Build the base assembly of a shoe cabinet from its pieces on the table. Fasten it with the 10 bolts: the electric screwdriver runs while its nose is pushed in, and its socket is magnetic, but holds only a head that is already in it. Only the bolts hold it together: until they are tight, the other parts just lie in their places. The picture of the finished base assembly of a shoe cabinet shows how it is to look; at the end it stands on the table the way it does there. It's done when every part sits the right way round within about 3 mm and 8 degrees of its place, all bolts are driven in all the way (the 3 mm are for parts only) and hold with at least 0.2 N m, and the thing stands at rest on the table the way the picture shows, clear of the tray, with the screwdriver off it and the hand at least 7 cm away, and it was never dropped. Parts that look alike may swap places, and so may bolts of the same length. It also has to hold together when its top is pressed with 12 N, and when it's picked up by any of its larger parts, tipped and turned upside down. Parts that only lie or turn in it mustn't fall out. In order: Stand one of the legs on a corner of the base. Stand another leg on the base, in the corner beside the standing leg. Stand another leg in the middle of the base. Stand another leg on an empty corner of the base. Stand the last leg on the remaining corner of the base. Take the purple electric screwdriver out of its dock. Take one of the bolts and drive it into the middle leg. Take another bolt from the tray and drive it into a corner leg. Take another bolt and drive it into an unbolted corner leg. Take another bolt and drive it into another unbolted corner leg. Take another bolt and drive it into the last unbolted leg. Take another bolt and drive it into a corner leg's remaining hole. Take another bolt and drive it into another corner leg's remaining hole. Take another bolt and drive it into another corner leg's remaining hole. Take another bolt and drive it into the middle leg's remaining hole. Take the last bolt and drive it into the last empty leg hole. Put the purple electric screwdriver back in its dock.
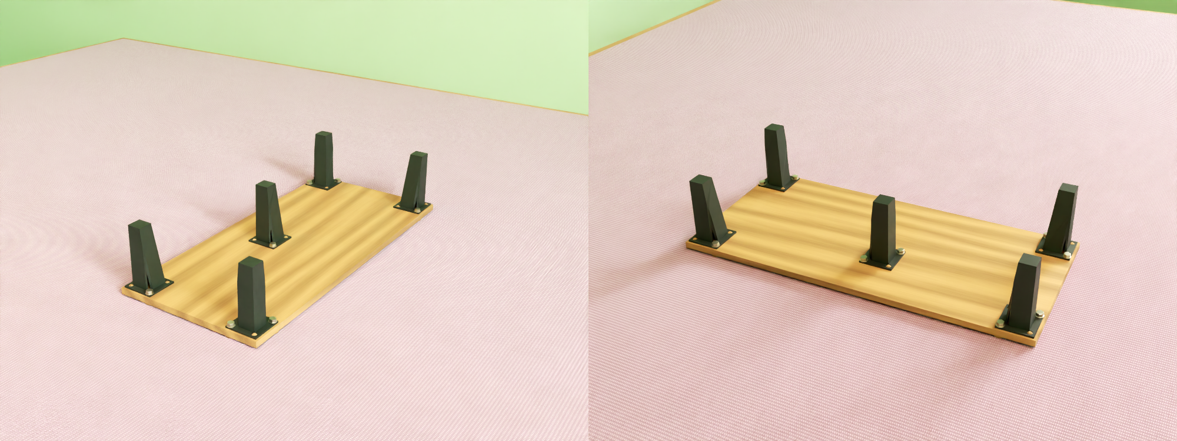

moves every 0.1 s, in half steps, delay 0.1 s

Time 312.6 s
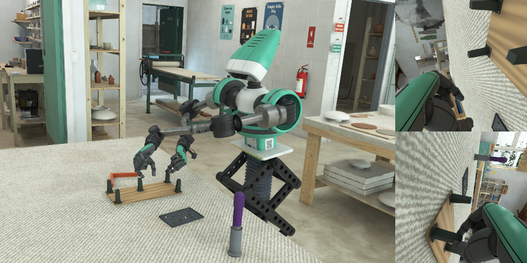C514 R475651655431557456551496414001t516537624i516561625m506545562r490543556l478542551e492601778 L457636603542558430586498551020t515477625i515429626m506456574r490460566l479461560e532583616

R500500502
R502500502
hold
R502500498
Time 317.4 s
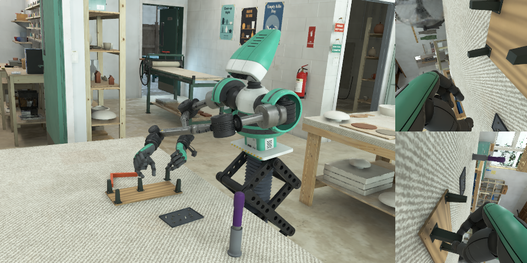C514 R475646655431557456551496414001t516537624i516561625m506545562r490543556l478542551e491599779 L457636603543558430586498551020t515477625i515429626m506456574r490460566l479461560e532583616

hold
hold
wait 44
R500508500
R502520500
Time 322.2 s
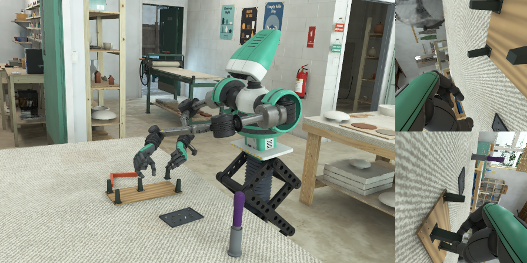C514 R475647655431557456551496414001t516537624i516561625m506545562r490543556l478542551e492599779 L457636603542558430586498551020t515477625i515429626m506456574r490460566l479461560e532583616

R502524500
R500520500
R500512500
hold
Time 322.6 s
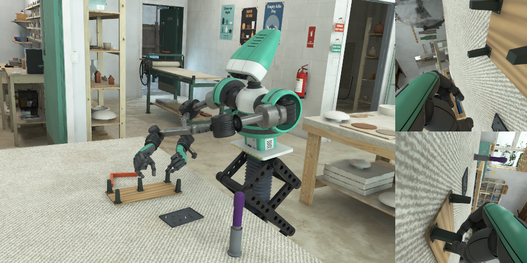C514 R475651655431557456551496414001t516537624i516561625m506545562r490543556l478542551e493602778 L457636603542558430586498551020t515477625i515429626m506456574r490460566l479461560e532583616

R500502498
hold
R498500500
R498500502
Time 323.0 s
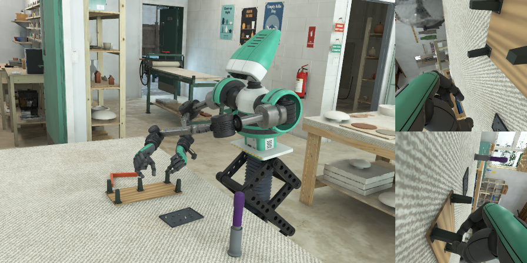C514 R475651655431557456551496414001t516537624i516561625m506545562r490543556l478542551e492602778 L457636603542558430586498551020t515477625i515429626m506456574r490460566l479461560e532583616

R500500504
hold
R502500502
hold
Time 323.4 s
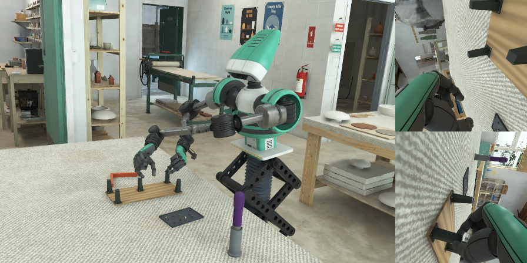C514 R475651655431557456551496414001t516537624i515561625m506545562r490543556l478542551e493602778 L457636603543558430586498551020t515477625i515429626m506456574r490460566l479461560e532583616

R502500500
R502500498
hold
R500500500
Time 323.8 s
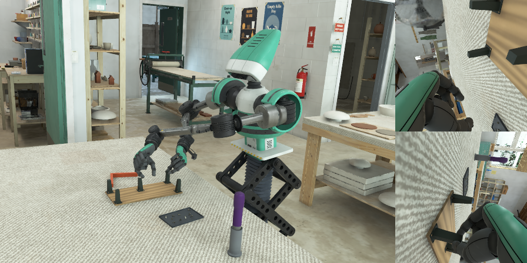C514 R475651655431557456551496414001t515537624i515561625m506545562r490543556l478542551e493602778 L457636603542558430586498551020t515477625i515429626m506456574r490460566l479461560e532583616

R498500500
hold
hold
hold
hold
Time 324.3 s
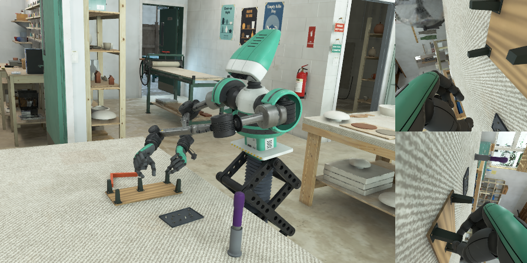C514 R475651655431557456551496414001t516537624i516561625m506545562r490543556l478542551e493602778 L457636603542558430586498551020t515477625i515429626m506456574r490460566l479461560e532583616

hold
hold
hold
hold
hold
hold
hold
hold
hold
hold
hold
hold
hold
hold
hold
hold
Rt501511497
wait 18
Rt501507498i501494499
Rt500501500i500499500
Rt500499500i500501500
Rt500498500i500501500
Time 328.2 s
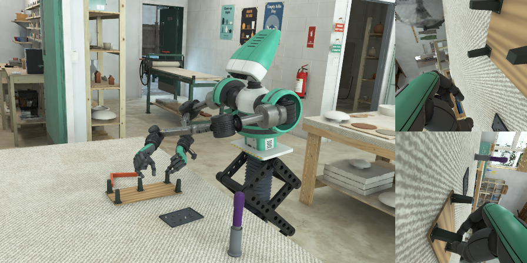C514 R475651655431557456551496414003t515536625i515563625m506545562r490543556l478542551e493602778 L457636603542558430586498551020t515477625i515429626m506456574r490460566l479461560e532583616

Rt500498500i500502500
Rt500498500i500502500
Rt500497500i500504500
Rt500494500i500502500m500500502r500500503l500499503
Rm500498507r500498506
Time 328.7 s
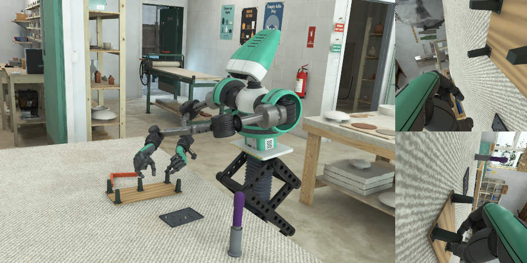C514 R475652655431557456551496414006t515533625i515565625m506545562r490543556l478542551e493602778 L457636603543558430586498551020t515477625i515429626m506456574r490460566l479461560e532583616

Ri500499500m500499509r500499503l501497504
Rm500499507r500498505l501499504
Rm500500505r500499505l500499504
Rm500500502
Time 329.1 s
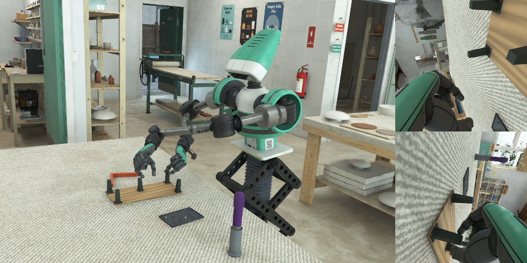C514 R475652655431557456551496414011t515529625i515566625m506543571r490541561l479539556e493602778 L457636603542558430586498551020t515477625i515429626m506456574r490460566l479461560e532583616

Rm500500502l500500502
hold
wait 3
R502498500t500497499i500503500
R506492504
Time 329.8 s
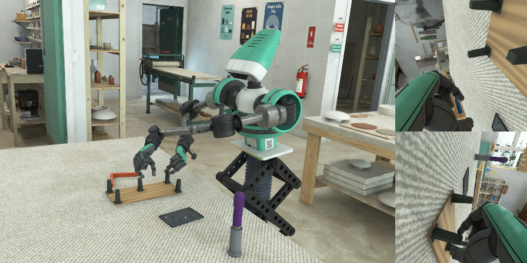C514 R475651655431557456551496414011t515528625i515566625m507543574r490541566l479539559e493602778 L457636603542558430586498551020t515477625i515429626m506456574r490460566l479461560e532583616

R510484506
R514470508t500496500i500503500
R520456509
R520448511i499502500
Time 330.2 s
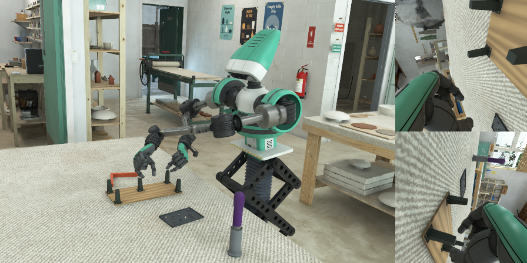C514 R477647656431557456551496414017t515524624i516569625m507543574r490541566l479539559e493600779 L457636603543558430586498551020t515477625i515429626m506456574r490460566l479461560e532583616

R518448511
R514458510
R508472508
R504486504
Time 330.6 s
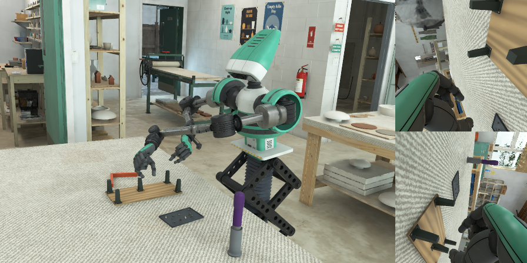C514 R481638659431557456551496414019t515523624i515570625m507543574r490541566l479539559e493595782 L457636603543558430586498551020t515477625i515429626m506456574r490460566l479461560e532583616

hold
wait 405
Rt500498501i500504501m500500502
Rt500489502i500513502m499501514r500497507l501499503
Rt500477501i502524501m498517537r499504532l501497517
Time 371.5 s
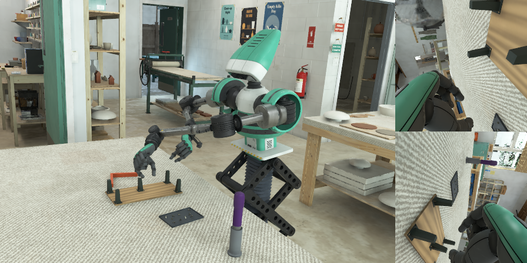C514 R481637659431557456551496414021t515521625i515573626m507543575r490541566l479539559e493594783 L457636603542558430586498551020t515477625i515429626m506456574r490460566l479461560e532583616

Rt501473499i504528498m496548546r496535553l498515542
Rt500476497i503521497m498559534r496557546l493549544
Ri504511497m500546513r497554523l492562524
Rm501519500r502534503l494547501
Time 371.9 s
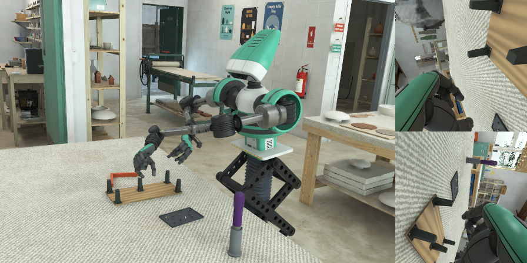C514 R481637659431557456551496414092t515491624i518604625m503594626r486581623l475568609e493595783 L457636603543558430586498551020t515477625i515429626m506456574r490460566l479461560e532583616

Rm501507499r501517498l499522493
Rr501509498l500509496
Ri501504499
hold
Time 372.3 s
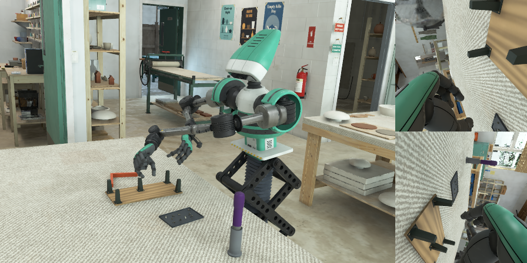C514 R481637659431557456551496414096t515488623i521602625m504606625r487607622l472604602e493594783 L457636603542558430586498551020t515477625i515429626m506456574r490460566l479461560e532583616

hold
hold
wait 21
L510496496502500502500
L522490489506500504500
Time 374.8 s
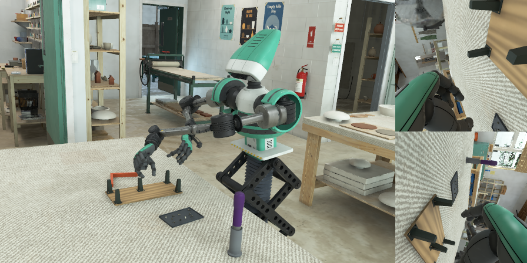C514 R481637659431557456551496414096t515488623i521605624m504606625r487607622l472604602e493595783 L457636604542558430586498551020t515477625i515429626m506456574r490460566l479461560e533583615

L541478477510500508500
L559468468516500509500
L577460461520500511500
R500498498500502498500 L585456459522500511500
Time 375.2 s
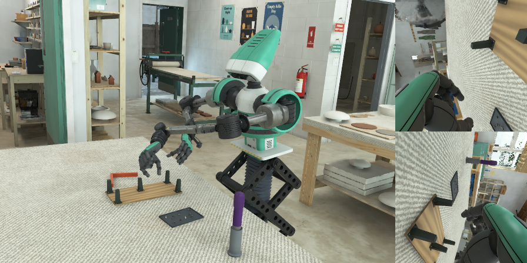C514 R481637659431557456551496414096t515488623i521605624m504606625r487607622l472604602e493594783 L466632599538566436586499550020t515477625i515429626m506456574r490460566l479461560e543579596

R494496496502506494500 L585454457520498511500
R486494494506512490500 L583458457522498511500e593480419
R474490489509524482500 L583460457522498511500
R463488483513534472500 L583462459522500511500
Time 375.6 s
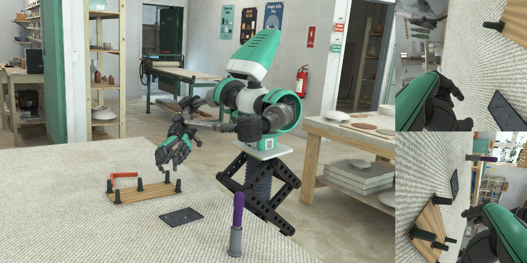C514 R480636658431560460547495412096t515488623i521605624m504606625r487607622l472604602e491595782 L481624591532577445587499550020t515477625i515429626m506456574r490460566l479461560e557576582

R457482481513538466500e466502445 L583460459522500513500
R453484482513540464500 L585460459522500513500
R451484482511540464500 L583460457522498511500
R451486482507540464500 L581460457522498511500
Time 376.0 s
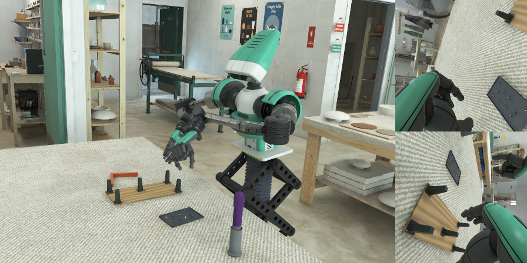C514 R471634656440578483522496402096t515488623i521605624m504606625r487607622l472604602e485596771 L498617583524588458587500549020t515477625i515429626m506456574r490460566l479461560e581574571

R449486482503540462500 L585462457522500511500
R449484480501540462500 L591460457522500513500
R449484478499542462500 L591460459522500513500
R451484478495542462500 L585462461522500511500
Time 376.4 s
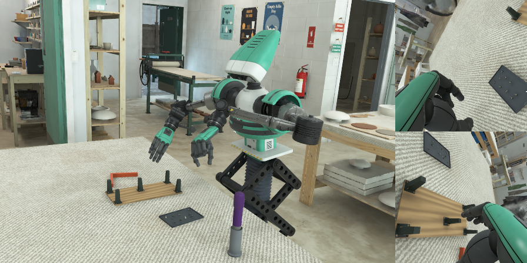C514 R461632652462592500492497400096t515488623i521605624m504606625r487607622l472604602e480597760 L515609575516595472587500549020t515477625i515429626m506456574r490460566l479461560e609571569

R451484482491540464500 L581464459522500511500
R451486484489540464500 L581464455522500513500
R450490488487540464500 L581466457522500513500
R450492488483540467500 L579470459520500511500e582504555
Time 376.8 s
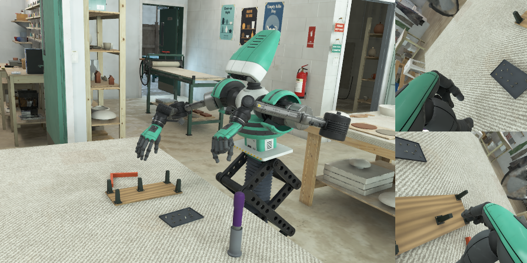C514 R452629648489599503462498407096t515488623i521605624m504606625r487607622l472604602e478598752 L533602567507599488587500549020t515477625i515429626m506456574r490460566l479461560e635569577

R448492490481540469500e500500488 L561478470514500508500
R450490490479540469500 L539486479510500506500
R448486490477540471500 L518492489
R452494492475540473500
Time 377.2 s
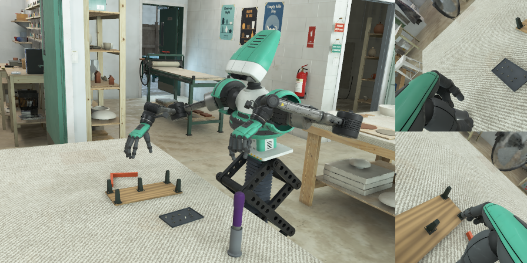C514 R442627645512599489437499422096t515488623i521605624m504606625r487607622l472604602e478598749 L545597561500600499587501549020t515477625i515429626m506456574r490460566l479461560e648569587

R454490490473540475500
R458488489471540479500
R470490491477532485500
R480494495484520491500
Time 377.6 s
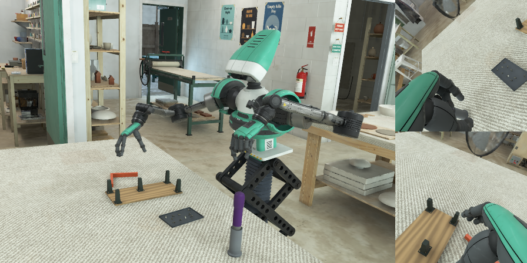C514 R433625643524591466417501444096t515488623i521605624m504606625r487607622l472604602e479601748 L546597560500600500587500549020t515477625i515429626m506456574r490460566l479461560e648569587

R492496496490510494500
hold
hold
R500500500
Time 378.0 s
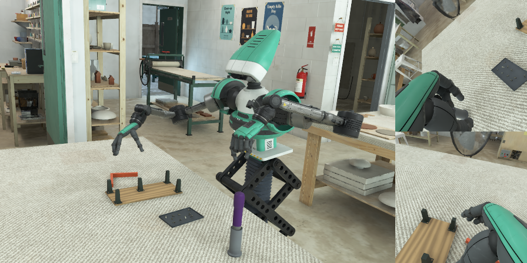C514 R431624641525586456412501452096t515488623i521605624m504606625r487607622l472604602e480602748 L546597560500600500587500549020t515477625i515429626m506456574r490460566l479461560e648569587

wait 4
B500501500
B499504500
B498509500
B496514500
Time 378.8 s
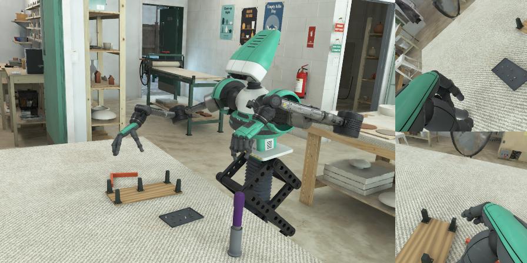C514 R431624641525586456412501452096t515488623i521605624m504606625r487607622l472604602e481602747 L546597560500600500587500549020t515477625i515429626m506456574r490460566l479461560e649569586

B495519500
L504500498 B495523500
B494527500
B492531500
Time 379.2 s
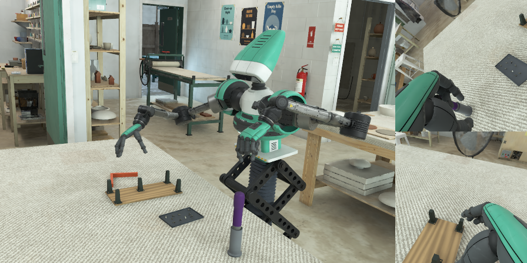C514 R437624634525586456412500452096t515488623i521605624m504606625r487607622l472604602e487602740 L552597553500600500587500549020t515477625i515429626m506456574r490460566l479461560e656569579

B491535499
B491539499
B490542500
B489545500
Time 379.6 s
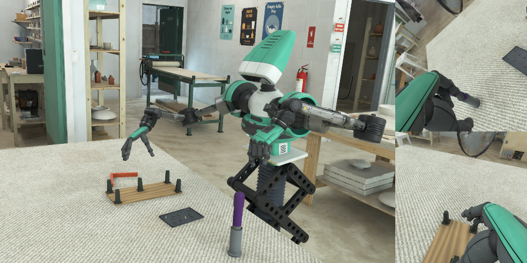C514 R446624625525586456412501452096t515488623i521605624m504606625r487607622l472604602e495602731 L561597544500600500587500549020t515477625i515429626m506456574r490460566l479461560e664569570

B489548500
B488551499
B487553499
B487554500
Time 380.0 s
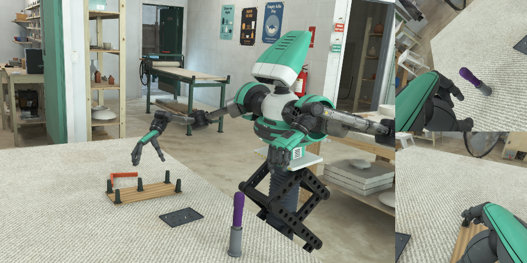C514 R460624610525586456412501452096t515488623i521605624m504606625r487607622l472604602e509602716 L575597529500600500587500549020t515477625i515429626m506456574r490460566l479461560e677569555

B487556500
B486557500
B486557499
B486557500
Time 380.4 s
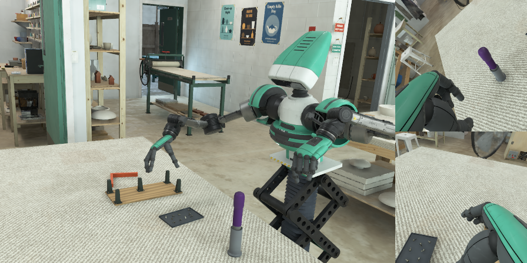C514 R476624593525586456412501452096t515488623i521605624m504606625r487607622l472604602e525602699 L591597511500600500587500549020t515477625i515429626m506456574r490460566l479461560e694569538

B487558499
B487557500
B487556500
B486554500
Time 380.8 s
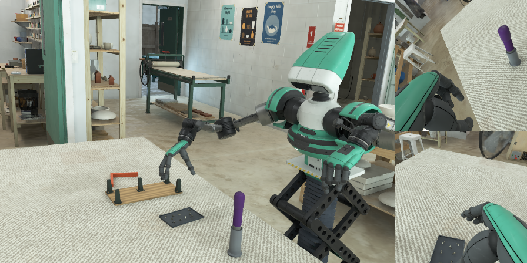C514 R494624572525586456412501452096t515488623i521605624m504606625r487607622l472604602e546602677 L609597491500600500587500549020t515477625i515429626m506456574r490460566l479461560e714569515

B487553499
B488550499
B489548500
B489545500
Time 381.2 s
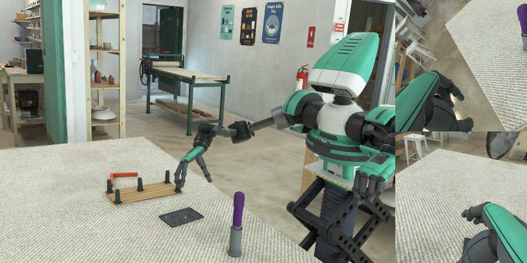C514 R508624558524586456412500452096t515488623i521605624m504606625r487607622l472604602e558602665 L623597476500600500587500549020t515477625i515429626m506456574r490460566l479461560e725569503

B490543500
B491539499
B491535500
R498500502 B492531500
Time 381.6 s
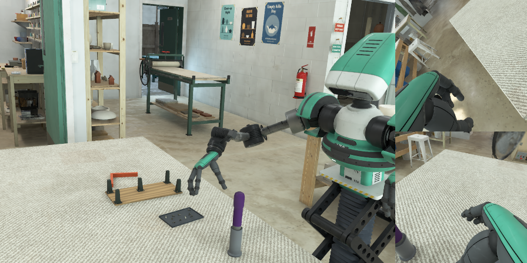C514 R520624545524586456412501452096t515488623i521605624m504606625r487607622l472604602e570602651 L635597463500600500587500549020t515477625i515429626m506456574r490460566l479461560e737569489

B493528500
B495523499
B496519500
B497514500
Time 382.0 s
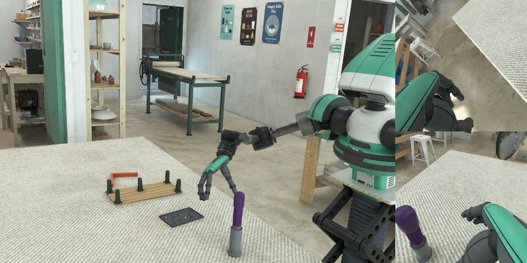C514 R529624535524586456412500453096t515488623i521605624m504606625r487607622l472604602e579602641 L644597453500600500588500548020t515477625i515429626m506456574r490460566l479461560e747569479

B497509500
B499504500
R498498504500500500500
R498500502
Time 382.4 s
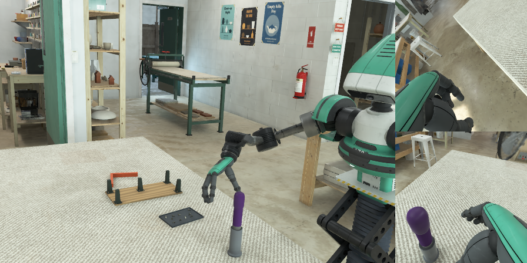C514 R531624533524586456412501453096t515488623i521605624m504606625r487607622l472604602e581602639 L646597451500600500587500548020t515477625i515429626m506456574r490460566l479461560e749569477

hold
hold
hold
hold
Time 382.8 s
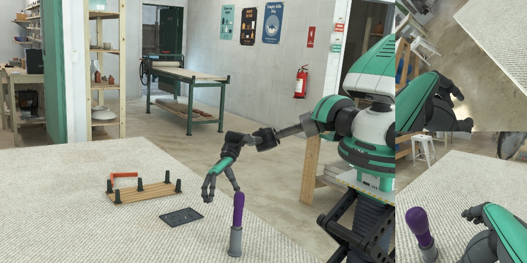C514 R531624533524586456412501453096t515488623i521605624m504606625r487607622l472604602e581602639 L646597451500600500587500548020t515477625i515429626m506456574r490460566l479461560e749569477

hold
hold
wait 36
R500500500496500498500
R502500500490500494500
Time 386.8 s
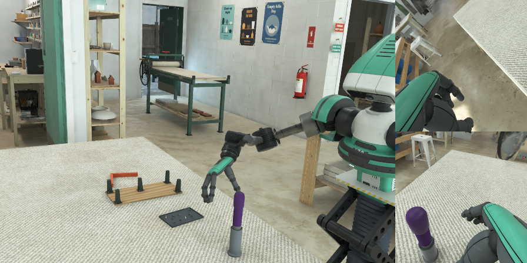C514 R531624533524586456412501453096t515488623i521605624m504606625r487607622l472604602e581602639 L646597451500600500587500548020t515477625i515429626m506456574r490460566l479461560e749569477

R502500500480498491500
R504500498465498485500
R502500496457498479500
R504500496453498478500
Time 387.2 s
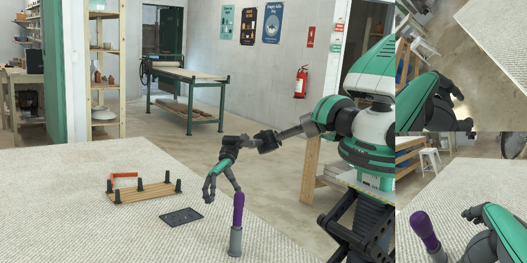C514 R532624532532575441413499451096t515488623i521605624m504606625r487607622l472604602e583606641 L646597451500600500587500548020t515477625i515429626m506456574r490460566l479461560e749569477

R504500496453498478500
R506504496453498478500
R506504494453498478500
R506504492453498478500
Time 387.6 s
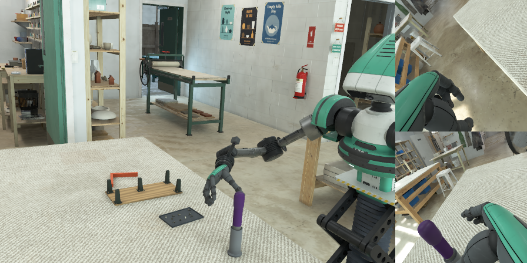C514 R533623530544541420413496451096t515488623i521605624m504606625r487607622l472604602e591617642 L646597451500600500587500548020t515477625i515429626m506456574r490460566l479461560e749569477

R506502492453496478500
R506504492453498478500
R506506490455498479500
R508506486457498479500
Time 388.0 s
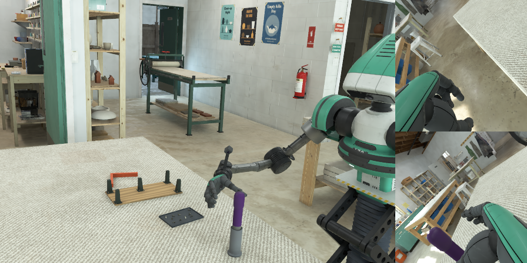C514 R534622528549506413413493451096t515488623i521605624m504606625r487607622l472604602e599627633 L646597451500600500587500548020t515477625i515429626m506456574r490460566l479461560e749569477

R515502473465498483500
R525500455480500491500
R530498445492500496500
R532500443
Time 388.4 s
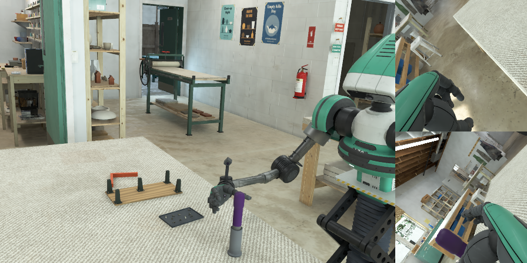C514 R538622521549488414413491452096t515488623i521605624m504606625r487607622l472604602e604630624 L646597451500600500587500548020t515477625i515429626m506456574r490460566l479461560e749569477

R532500445
R534500447e507502478
R534500453
R527500463
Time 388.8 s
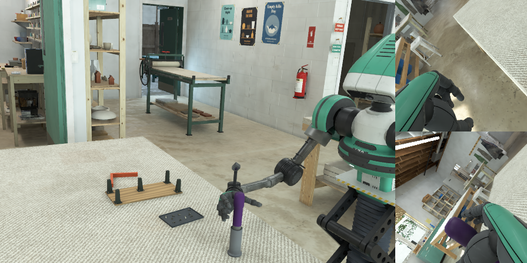C514 R545622510549488414413492451096t515488623i521605624m504606625r487607622l472604602e606631618 L646597451500600500587500548020t515477625i515429626m506456574r490460566l479461560e749569477

R521500471
R513500478
R507500484
hold
